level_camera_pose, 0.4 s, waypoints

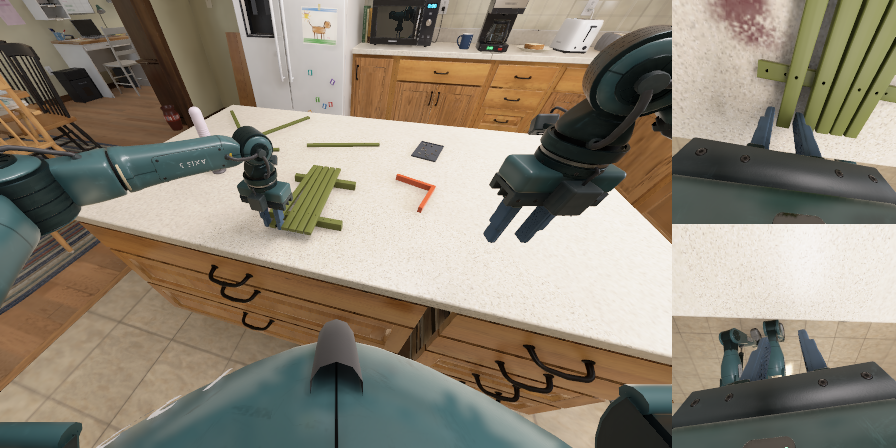R 266 254 234, 0 100 0, 100 0 0, 40. L -161 408 413, 1 100 0, 95 0 -30, 27. Base. Head 0 45. Camera 442, 0 71 71, 100 0 0
R566563309500600500600500500040 L460602353501600500595500470027 B500500500 E500500

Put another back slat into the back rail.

L458597354500600498595499470022 E499500
